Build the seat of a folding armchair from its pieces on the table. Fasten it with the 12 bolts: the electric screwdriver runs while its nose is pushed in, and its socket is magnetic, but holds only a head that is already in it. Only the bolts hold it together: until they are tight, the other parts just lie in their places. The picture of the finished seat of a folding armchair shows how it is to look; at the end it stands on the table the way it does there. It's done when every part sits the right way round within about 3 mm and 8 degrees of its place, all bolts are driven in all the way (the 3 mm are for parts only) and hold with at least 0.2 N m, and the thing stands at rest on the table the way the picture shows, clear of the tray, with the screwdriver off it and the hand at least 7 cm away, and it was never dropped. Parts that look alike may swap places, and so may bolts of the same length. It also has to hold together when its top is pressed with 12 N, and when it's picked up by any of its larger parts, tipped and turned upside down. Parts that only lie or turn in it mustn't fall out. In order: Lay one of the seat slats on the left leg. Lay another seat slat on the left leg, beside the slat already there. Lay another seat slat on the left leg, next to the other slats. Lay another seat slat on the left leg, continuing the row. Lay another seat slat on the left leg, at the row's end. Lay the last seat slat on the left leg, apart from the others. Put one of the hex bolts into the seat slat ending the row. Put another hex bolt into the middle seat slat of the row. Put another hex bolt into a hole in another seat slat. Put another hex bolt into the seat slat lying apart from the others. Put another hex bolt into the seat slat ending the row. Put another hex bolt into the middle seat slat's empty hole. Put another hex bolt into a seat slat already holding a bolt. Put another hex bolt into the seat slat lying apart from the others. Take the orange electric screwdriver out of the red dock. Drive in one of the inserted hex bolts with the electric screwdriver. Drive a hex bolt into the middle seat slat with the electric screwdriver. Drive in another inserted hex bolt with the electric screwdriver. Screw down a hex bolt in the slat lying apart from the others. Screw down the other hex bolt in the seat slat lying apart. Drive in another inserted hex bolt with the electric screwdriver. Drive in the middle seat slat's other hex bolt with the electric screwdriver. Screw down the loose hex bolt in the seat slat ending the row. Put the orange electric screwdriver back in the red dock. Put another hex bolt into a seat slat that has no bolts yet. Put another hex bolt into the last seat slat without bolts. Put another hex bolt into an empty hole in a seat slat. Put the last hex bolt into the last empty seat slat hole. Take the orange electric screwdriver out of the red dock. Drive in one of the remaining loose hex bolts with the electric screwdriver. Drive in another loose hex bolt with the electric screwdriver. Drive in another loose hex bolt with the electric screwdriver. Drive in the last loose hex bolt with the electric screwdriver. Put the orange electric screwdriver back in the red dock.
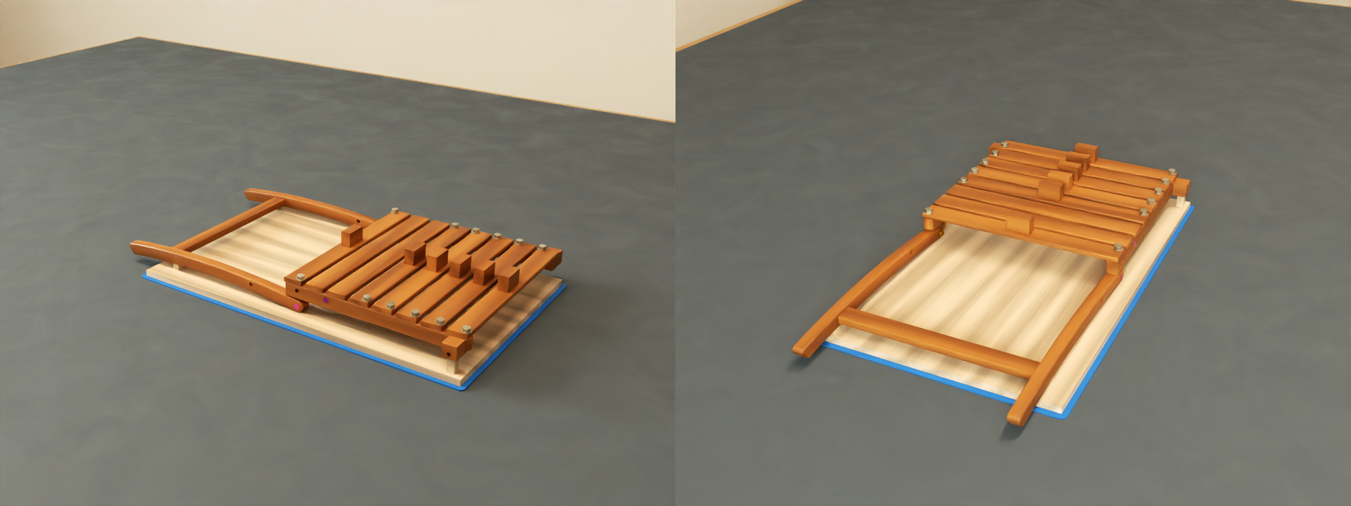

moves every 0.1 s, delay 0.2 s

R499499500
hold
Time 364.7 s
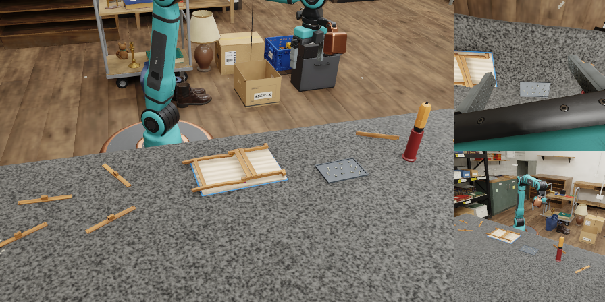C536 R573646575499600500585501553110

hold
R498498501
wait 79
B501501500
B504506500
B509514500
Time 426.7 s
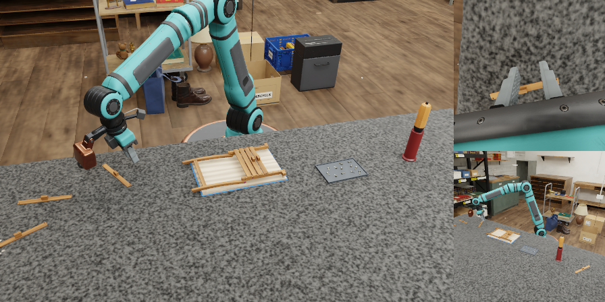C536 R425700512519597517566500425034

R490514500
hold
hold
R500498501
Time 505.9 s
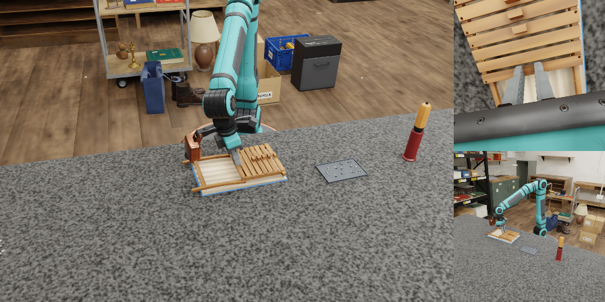C536 R513706515524597506527500404016

hold
hold
hold
hold
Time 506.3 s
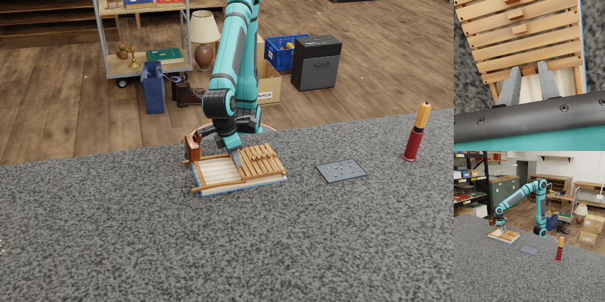C536 R513706515525597506527499404026

R500499501
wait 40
R500498501
R503488502499498501500
R508477502499496501503
R523472502499489501503
R538477501499481502493
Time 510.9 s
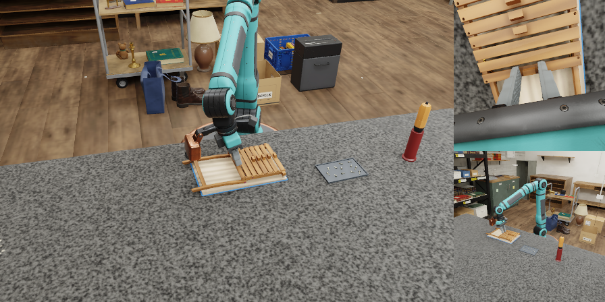C536 R514703515524597506529499404030

R551484500499475503500
R555487498499473503500
R556489498499473502500
R555490498498472502497
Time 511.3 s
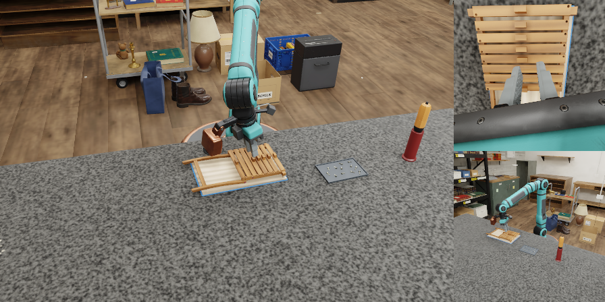C536 R528696515519598511551499414023

R555490500498472502500
R556490501498472501500
R557490500497473501500
R557490500497473501496
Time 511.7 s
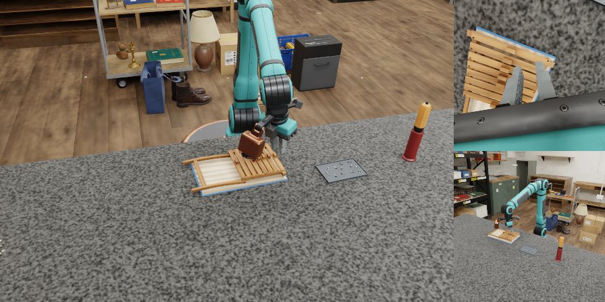C536 R551692514510598515581500442020

R557490500497473501500
R556490500497472500500
R556490500497472500500
R556489500497472500497
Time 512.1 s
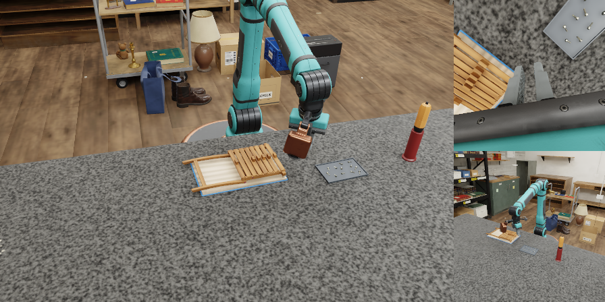C536 R570690513504599514595501470016

R557489500497473499500
R556490500497473499500
R549490500498477499500
R539493500498481499500
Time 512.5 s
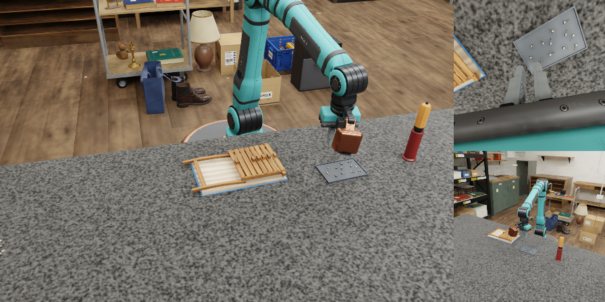C536 R591686512499599510600501506013

R524495499499488499500
R510497500499495499503
R502498500500499499500
R499499501500500499496
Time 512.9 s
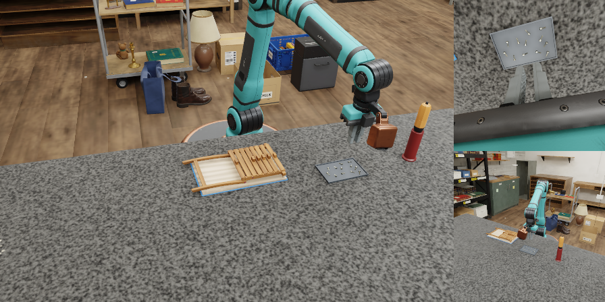C536 R605683512497600508596501528015

hold
hold
hold
hold
hold
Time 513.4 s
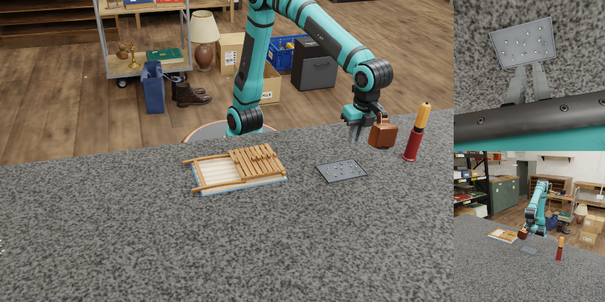C536 R604684512498600508596500528011

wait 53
R497495501498501500500
R494490501494503499500
R486501503488505497500
R478522505482507495500
R473541506478509495500
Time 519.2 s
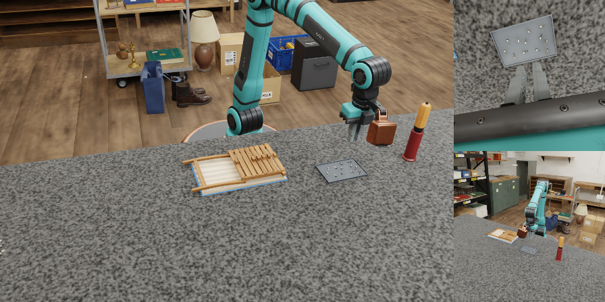C536 R603682512499600503597501526011

R472547506476510495500
R476544506480508496500
R482537506485506498500
R489524504491503499500
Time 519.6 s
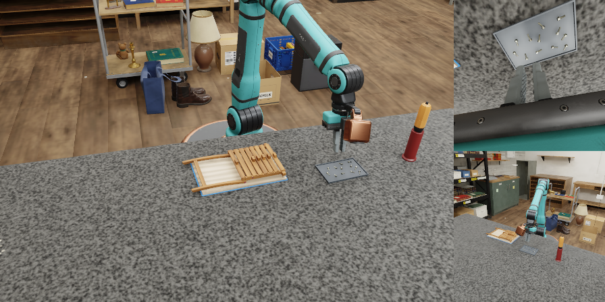C536 R593698514504596473599500514011

R495511502
hold
hold
hold
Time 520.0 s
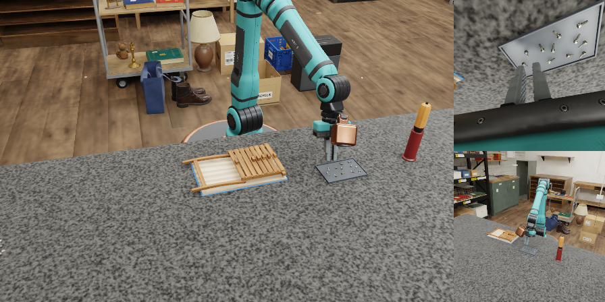C536 R590705515504594466599500511011

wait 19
R499501500496500500500
R499503500490500499500
R499505501485500498500
R499505502482500498500
R499506501482500498500
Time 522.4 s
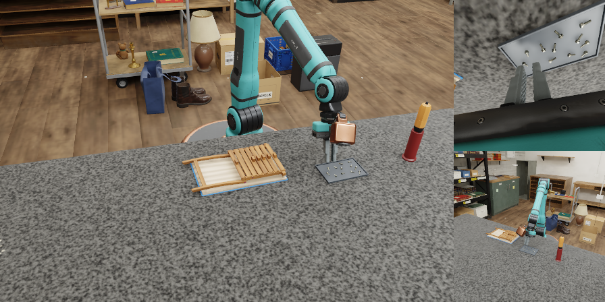C536 R590706515505590456599500511011

R500505501482500498500
R499505501482500498500
R500504501483500498500
R500504501485500498500
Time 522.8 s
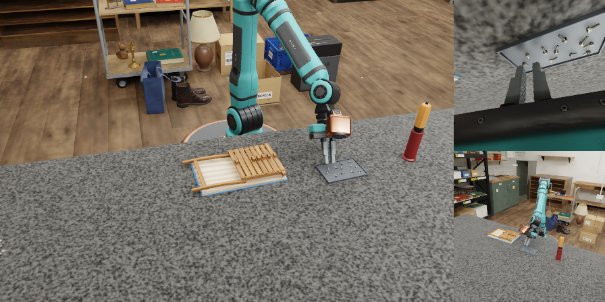C536 R589708515506577436599501511011

R500504501486500498500
R499505501487500498500
R500504501488499498500
R501504501
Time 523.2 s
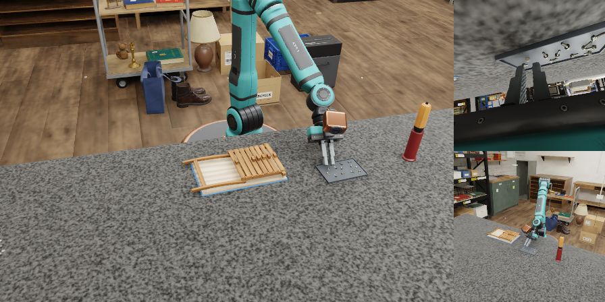C536 R590710515508563423599501511011

R501503501496500499500
R500502501
R499501500
R499500500
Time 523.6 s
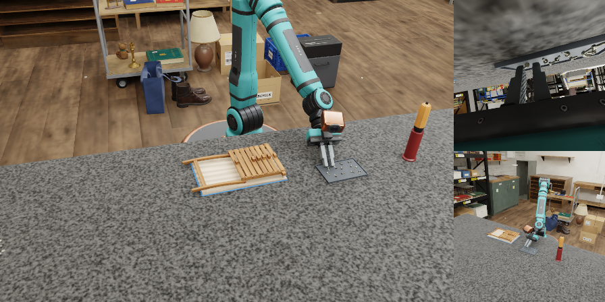C536 R590712515509558419599500511011

hold
R499499501500500500488
hold
hold
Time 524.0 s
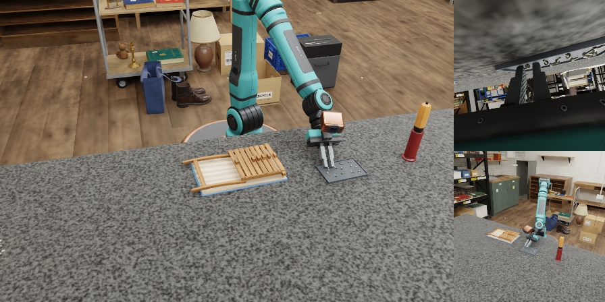C536 R590712515509558419599500511006

R500499500
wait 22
R499490499
R498478495501499500500
R495472484504499500500
R491475471506499501500
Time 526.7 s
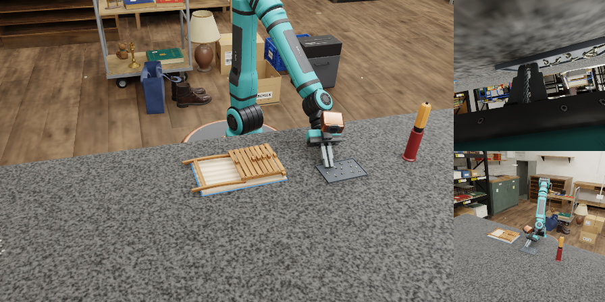C536 R590711515509558419599500511006

R489482461508499501500
R487488458509499501500
R486490460509499501500
R484494468511499502500
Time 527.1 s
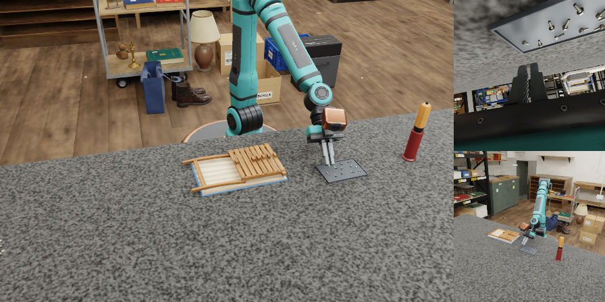C536 R587703503510565425599500513006

R483495480513499503500
R483497488515498503500
R484497492516498503500
R480498497521497504500
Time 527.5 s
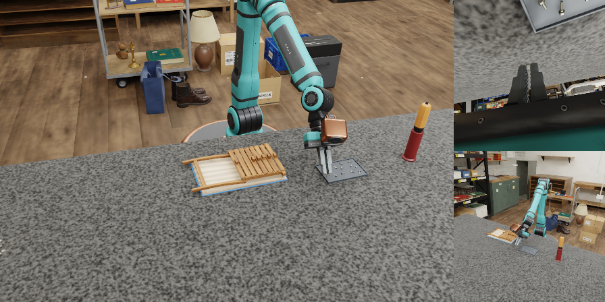C536 R581701493509574434599500514006

R474498505527497505500
R470497513532496506500
R469497516534496506500
R469496518534496507500
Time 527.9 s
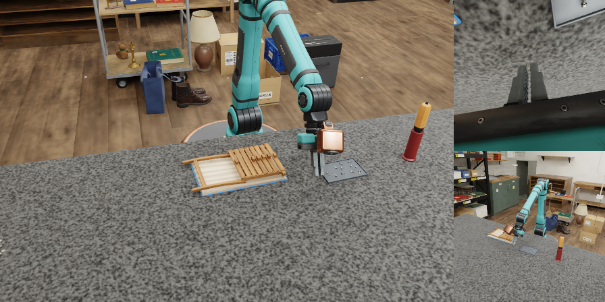C536 R572701492507592461598501518006

R468496518534496508500
R468497518534496509500
R469497518534496510500
R474505515528497509500
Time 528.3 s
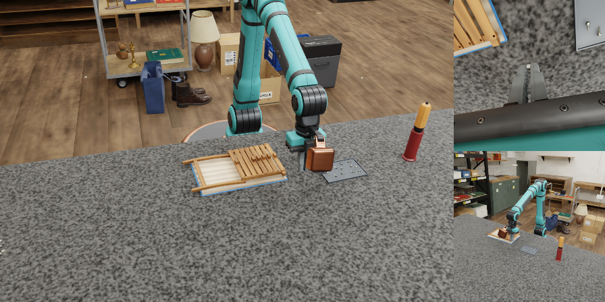C536 R562700497501600498597499523006

R482514511519498506500
R490515506510499504500
R496509504
hold
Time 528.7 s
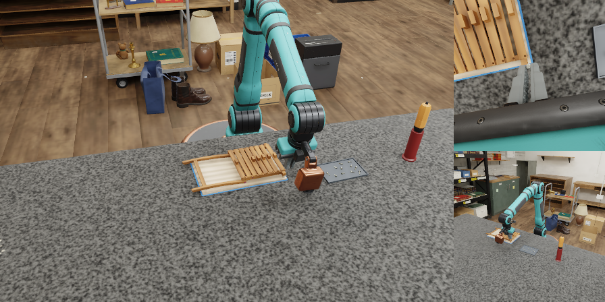C536 R552703503491593535596499527005

hold
hold
R500499500
hold
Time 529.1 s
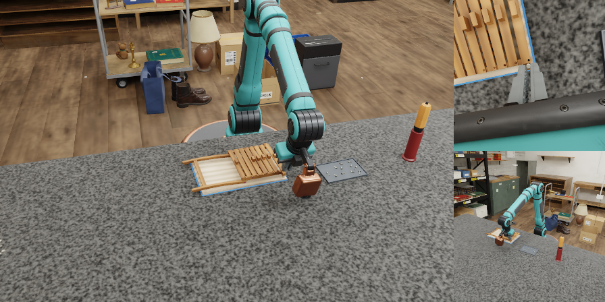C536 R552704503489592537596500527005

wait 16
R500499503
R500501507
R499501509
R499500507
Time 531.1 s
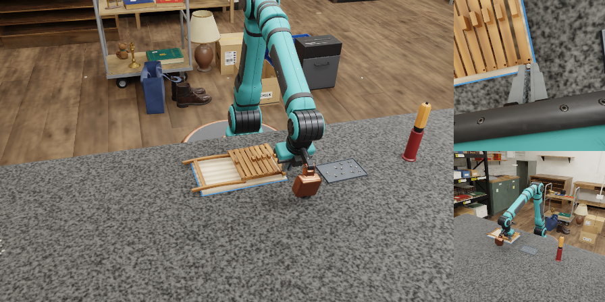C536 R551704504489592537596500527005

R499500505
hold
R500500502
R500500501
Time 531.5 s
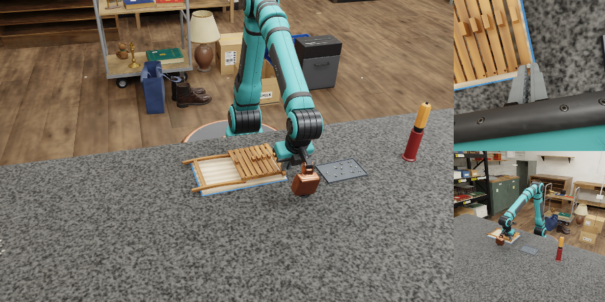C536 R551705506489593536596500527005

R500500500
R501500500
R501500501
R501500502
hold
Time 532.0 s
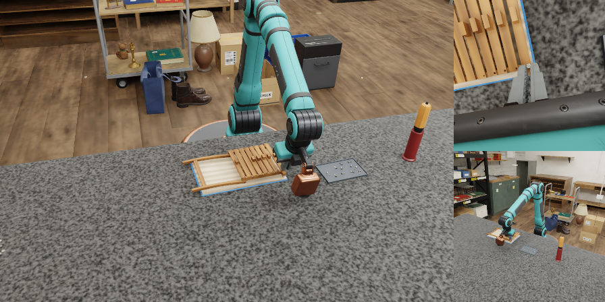C536 R551705505489592537596500527005

R499499502
R499499501
R500499501
hold
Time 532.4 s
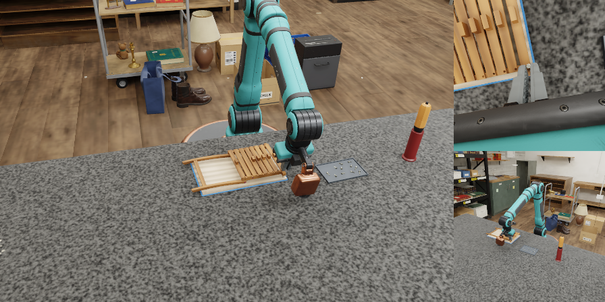C536 R551706506489593536596500527005

R501499501
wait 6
R501499501
R502500501
R501500502
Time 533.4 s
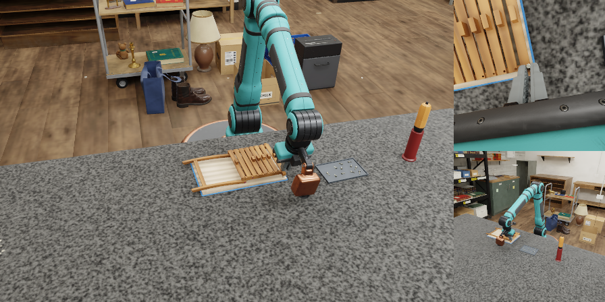C536 R551706506489593536596500527005

R499500502
R498500501
R499500499
R501500499
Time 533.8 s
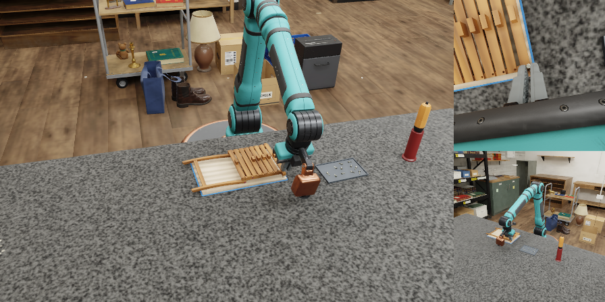C536 R551706506489593537596500527005

R502500500
R501500503
hold
R499500502
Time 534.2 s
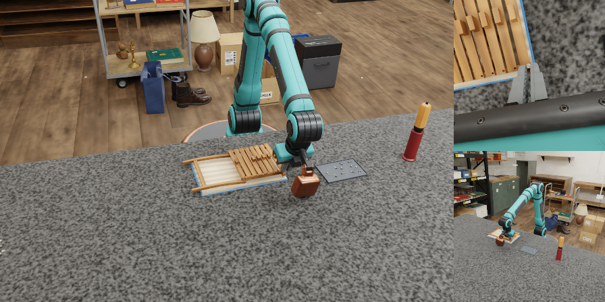C536 R551706505489592537596501527005

R499500501
R500500500
R502500500
R502499501
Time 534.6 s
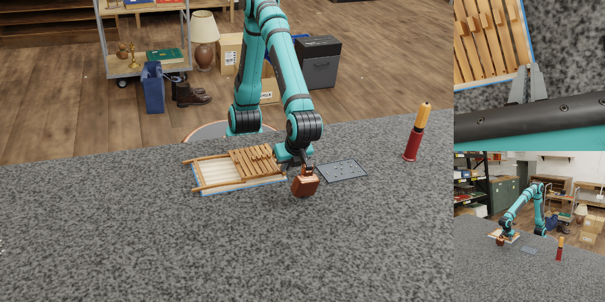C536 R551707505489592537596500527005

R502499503
R501499502
hold
R500500501500500499500
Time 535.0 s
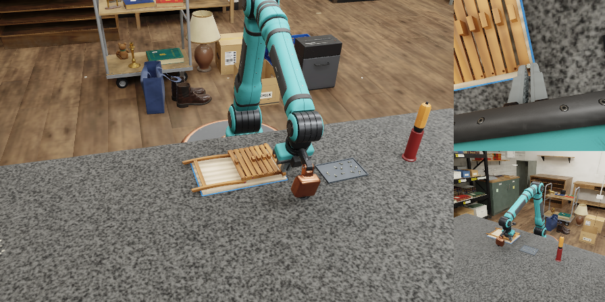C536 R551706505489593536596501527005

hold
hold
hold
hold
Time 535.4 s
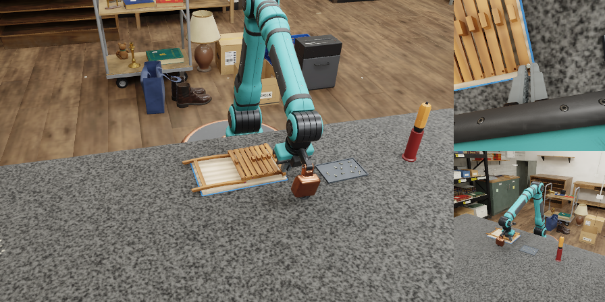C536 R551706505490592537596500527005

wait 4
R499500501
hold
hold
hold
R500500501
hold
hold
R500499502
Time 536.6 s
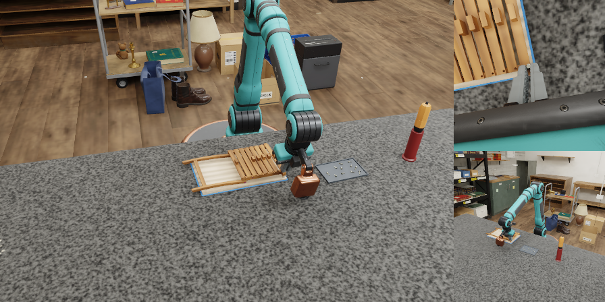C536 R551707505490593537596500527005

R499499502
R499500501
hold
R501500500
R501500501
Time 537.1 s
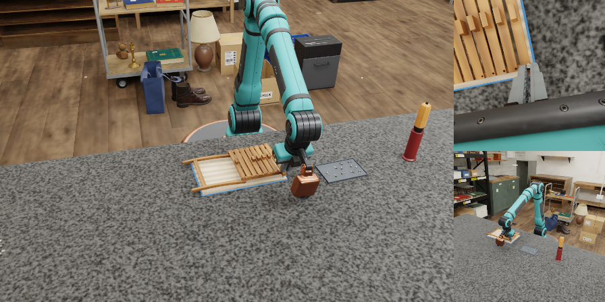C536 R551707505490593536596500527005

R500500501
hold
hold
hold
hold
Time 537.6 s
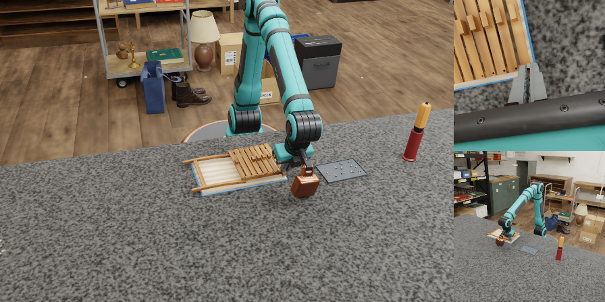C536 R551706505490593537596500527005

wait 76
R500499501
R500499501500500500514
R500499501500500500506
hold
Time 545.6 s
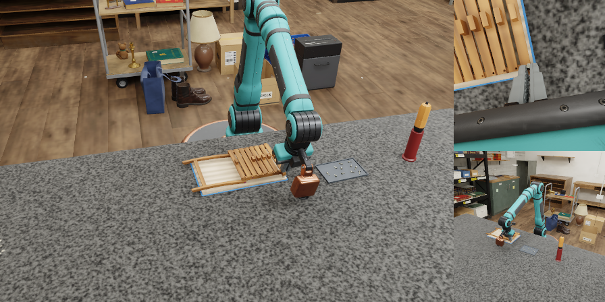C536 R551706505490592537596500527015

hold
R500498501
R501497500
R502494499
R507486497498501500500
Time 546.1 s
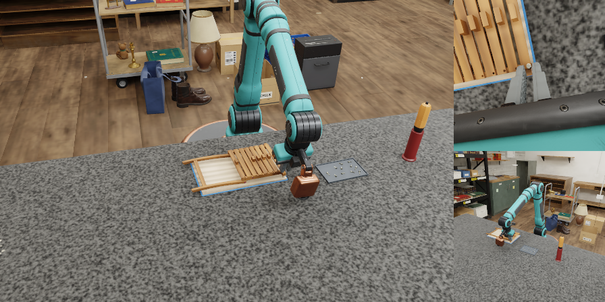C536 R551706505490592537596500527010

R514479495496502499500
R532482498490506498500
R548491502485510497500
R558499507481512496500
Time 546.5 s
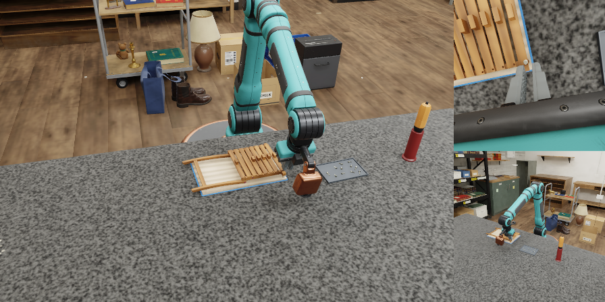C536 R554701503491594534597500525010

R560501509480513496500
R560502510480513497500
R560502510480513498500
R559503509479513498500
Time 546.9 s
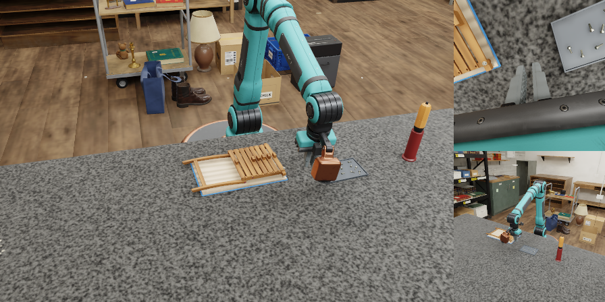C536 R575701505498599512599501510010

R558503509479513499500
R558503510479513500500
R556504510481512501500
R547506508484510501500
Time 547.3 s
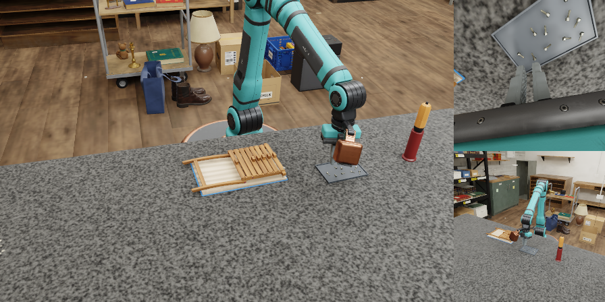C536 R597702508498599485600501493010

R534508506488507500500
R518506503493504500500
R507502502
hold
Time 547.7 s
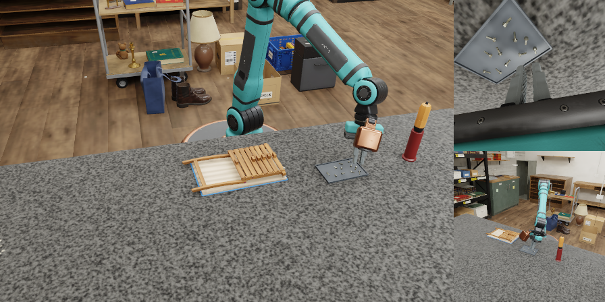C536 R612705510493595468598501481010

hold
hold
hold
hold
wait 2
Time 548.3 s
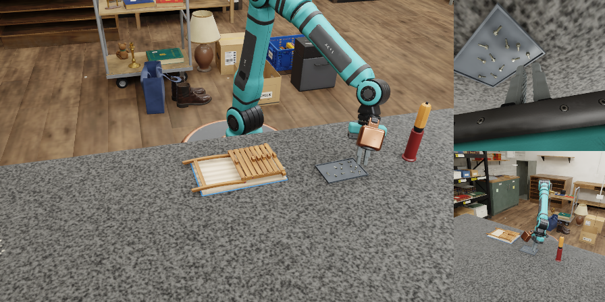C536 R614705511493594466598500480010

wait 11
R499499500498500500500
R499502500492500502500
R499504500485501503500
R499506500480501504500
R499505500479500504500
R499506500479500504500
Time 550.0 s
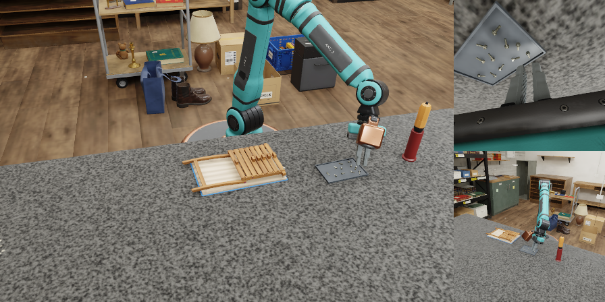C536 R614707510490589455598500480010

R499507500479500504500
R500508500479500504500
R500508500481500504500
R500506501488500503500
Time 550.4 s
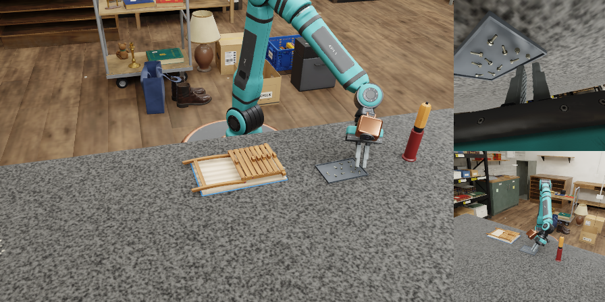C536 R614709510486572432598500479010

R500504501
R499502501499500500500
R499501500
R499500500
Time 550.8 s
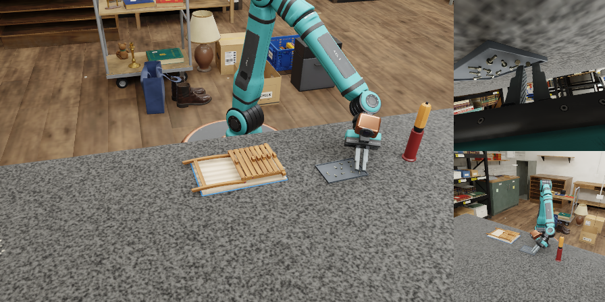C536 R614712510483561423598501480010

hold
R500499501500500500489
hold
hold
